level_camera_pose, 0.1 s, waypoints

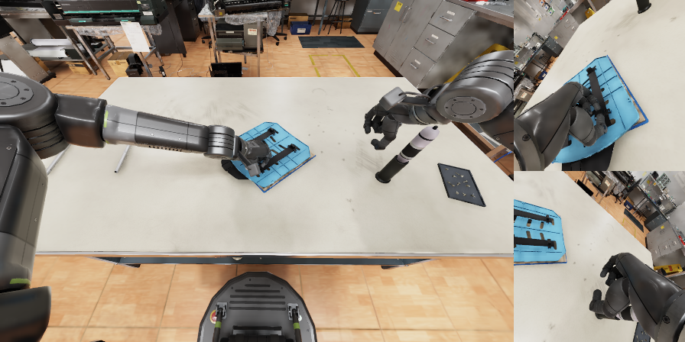R 303 324 341, 0 100 0, 1 0 100, 16, tips 17 26 106, 17 69 108, 6 43 74, -10 40 66, -21 39 60. L 10 473 359, 6 100 5, -74 8 -66, 0, tips 18 -35 106, 19 -54 108, 7 -44 66, -10 -42 59, -21 -40 54. Base. Camera 1256, 0 81 59, 100 0 0
R576581335500600500501500600016t500500500i500500500m500500500r500500500l500500500 L502618340506600505426508434000t500500500i500500500m500500500r500500500l500500500 B500500500

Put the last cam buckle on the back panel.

R576581335501600500501500600016m500500499r500500499l499501499 L503618340505600504425506434000t500496498i501503499r500501500
